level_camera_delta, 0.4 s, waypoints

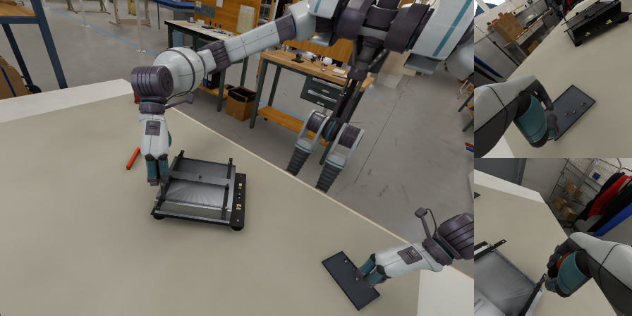R -151 457 482, 2 100 2, 12 2 -99, 21, tips 21 35 153, 34 76 154, 8 78 154. L 478 598 296, -1 100 0, 98 1 22, 2, tips 24 -42 133, 27 -75 135, 9 -54 92. Base. Camera 652, 9 60 79, 99 -15 0

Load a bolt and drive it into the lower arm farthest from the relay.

R500496500500500500485t501525492i498488496m499488495 L500500500t500500500i500500500m500499499 B500500500
